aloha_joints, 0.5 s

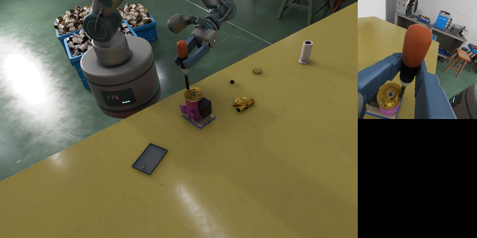R joints -75 32 112 -55 92 -31, 324 319 240, 66 -67 -33, -71 -70 0, 28. Torso joints 109. Base. Camera 1142 394 781, -70 -10 -71, -1 99 -13
[-1.309, 0.551, 1.952, -0.956, 1.598, -0.539, 0.31, 0.109, 0.000, 0.000, 0.000]

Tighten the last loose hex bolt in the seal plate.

[-1.309, 0.562, 1.955, -0.956, 1.590, -0.528, 0.00, 0.109, 0.000, 0.000, 0.000]
